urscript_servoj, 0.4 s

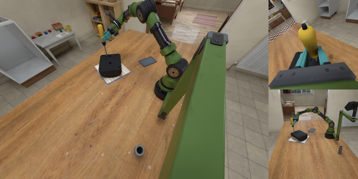R joints 12 46 -25 70 47 105 45, 567 -66 217, 43 77 -47, 81 -56 -18, 33. Camera 16 436 537, 29 -51 -81, -87 -49 0
servoj([0.2033, 0.8035, -0.4446, 1.2300, 0.8245, 1.8358, 0.7826])
rq_move(165)

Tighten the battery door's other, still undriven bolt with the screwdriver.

servoj([0.2065, 0.8076, -0.4412, 1.2406, 0.8266, 1.8326, 0.7702])
rq_move(254)
